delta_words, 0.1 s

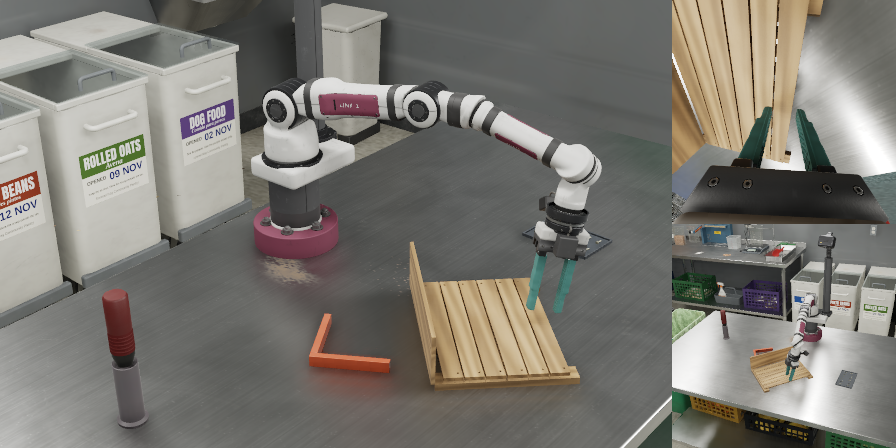R 329 902 1453, -18 97 -14, 98 19 5, 35. Camera 952, -1 45 89, 100 3 0

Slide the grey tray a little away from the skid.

R right 19 up 8 away 43 tipaway 2 ccw 5 tipleft 1 close 26
